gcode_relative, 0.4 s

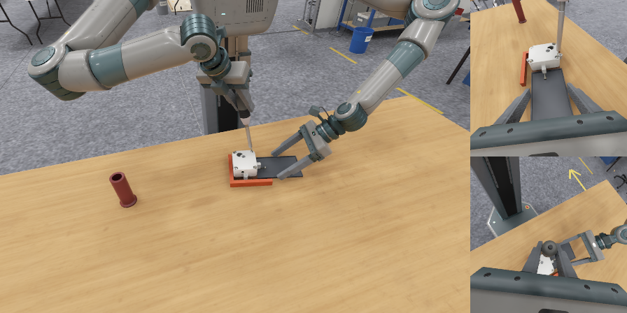R 414 -90 205, -23 49 -84, 69 69 21, 32. L 501 5 17, -18 -69 -70, -97 25 0, 96. Base. Camera 994 -313 589, -69 23 -69, 32 95 0

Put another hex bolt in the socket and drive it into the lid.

T1 G91 G1 X14.9 Y15.6 Z0.1 A-5.3 B4.8 C-0.1 S22.5
T2 G91 G1 X0.0 Y0.0 Z0.0 A0.0 B0.0 C0.0 S85.7
